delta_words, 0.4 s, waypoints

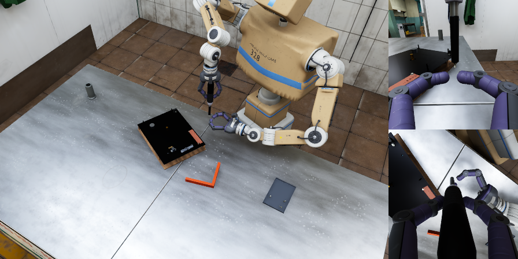R 71 1042 1126, 3 100 -3, 100 -3 0, 22, tips 0 -19 145, 0 19 146. L 79 1184 1118, -87 3 50, 50 -1 87, 10, tips 0 13 130, 0 -13 131. Base. Camera 1270, 0 75 66, 100 0 0

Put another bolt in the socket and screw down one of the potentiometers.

R left 18 up 8 away 17 tipaway 0 close 14t500528487i500458475 L right 45 up 11 near 59 tipnear 4 tipright 12 open 1t500500500i500499500 B500500500
